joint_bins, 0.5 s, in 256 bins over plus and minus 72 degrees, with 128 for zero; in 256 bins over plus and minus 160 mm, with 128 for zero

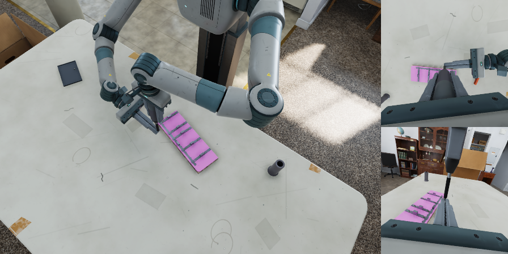R joints 41 24 -61 89 -70 41 -69, 573 117 115, 0 97 -26, 100 0 1, 2. L joints 86 33 -81 108 -91 97 -106, 572 129 249, -1 0 -100, 0 -100 0, 37. Torso joints 735. Base. Camera 890 502 1056, -39 -26 -88, -60 80 3

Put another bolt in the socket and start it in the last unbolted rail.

128 128 128 128 128 128 128 0 127 128 128 128 127 127 128 1 128 128 128 128
